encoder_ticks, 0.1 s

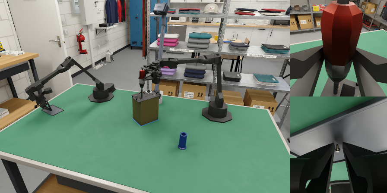R joints -38 39 77 0 95 0, 378 -716 777, -41 31 -86, -61 -79 1, 11. L joints 79 11 85 -74 54 -93, 321 -16 1082, 88 -39 -28, -40 -92 2, 33. Camera 1341 318 1507, -85 -26 -45, -29 96 0
1621,2493,2922,2044,3126,2053,11,2942,2174,3015,1204,2666,988,33

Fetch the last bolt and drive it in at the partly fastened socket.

1621,2458,2962,2044,3076,2053,11,2942,2174,3015,1204,2666,988,22
